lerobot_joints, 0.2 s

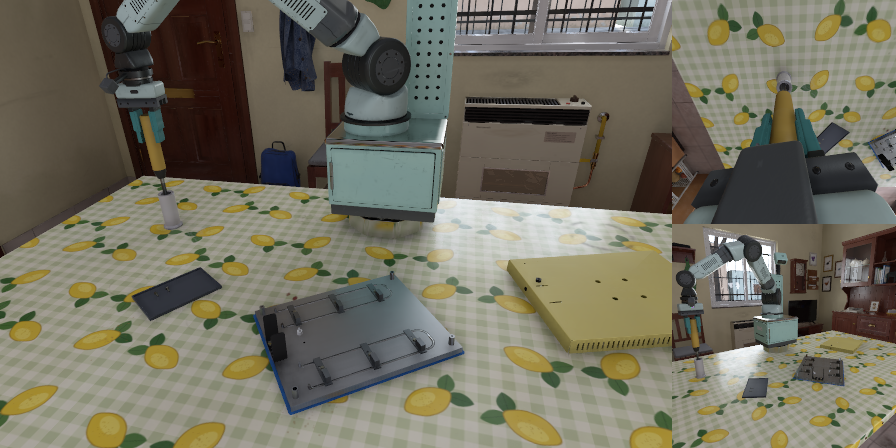R joints 48 45 -41 92 34 56 71, 139 -542 999, 0 0 -100, -15 99 0, 32. Camera 1001 154 1282, -85 -25 -46, -26 96 -4
{"j1.pos": 48.1, "j2.pos": 45.4, "j3.pos": -41.3, "j4.pos": 91.6, "j5.pos": 34.4, "j6.pos": 56.3, "j7.pos": 71.0, "grip.pos": 34}

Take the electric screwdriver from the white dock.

{"j1.pos": 47.4, "j2.pos": 43.1, "j3.pos": -42.9, "j4.pos": 89.8, "j5.pos": 32.5, "j6.pos": 60.2, "j7.pos": 72.5, "grip.pos": 0}
